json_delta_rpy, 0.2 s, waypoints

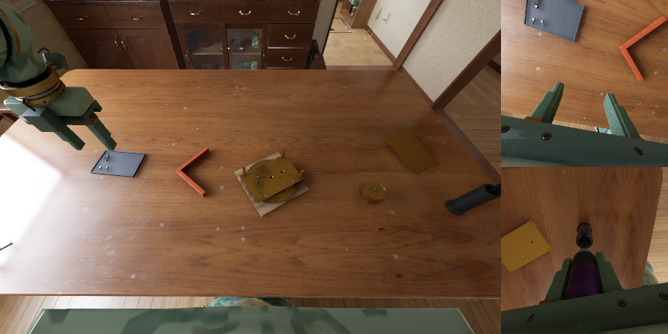R 393 -601 213, 0 1 -100, -99 -16 0, 33. L 445 334 224, 0 0 -100, -1 -100 0, 60. Base. Head 0 55. Camera 166 0 534, 57 0 -82, 0 -100 0

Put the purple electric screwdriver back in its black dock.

{"right": {"position": {"x": -0.4, "y": 1.1, "z": -54.7}, "rotation": {"roll": -0.1, "pitch": -0.2, "yaw": 0.5}, "grip": 0.00}, "left": {"position": {"x": 0.5, "y": -0.1, "z": -0.6}, "rotation": {"roll": -0.2, "pitch": -0.1, "yaw": 0.4}}, "base": {"forward": 0.0, "left": -0.3, "turn_left": 0.0}}
